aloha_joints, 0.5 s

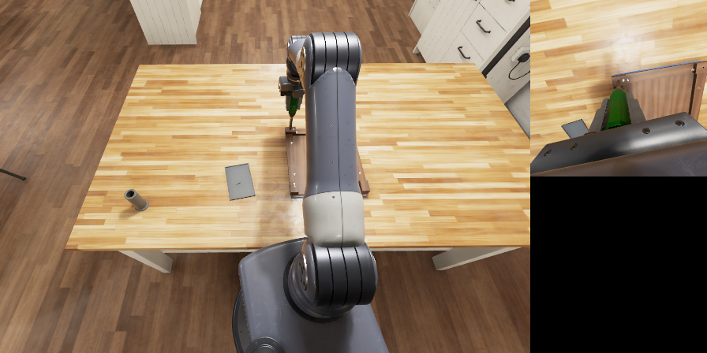R joints 11 65 47 -1 68 -7, 667 -115 926, -1 0 -100, -7 -100 0, 30. Torso joints 570. Base. Camera 9 138 1580, 50 -11 -86, -22 -98 0
[0.186, 1.134, 0.828, -0.009, 1.180, -0.120, 0.27, 0.570, 0.000, 0.000, 0.000]

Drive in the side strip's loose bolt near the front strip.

[0.189, 0.987, 1.053, -0.008, 1.102, -0.124, 0.00, 0.571, 0.000, 0.000, 0.000]
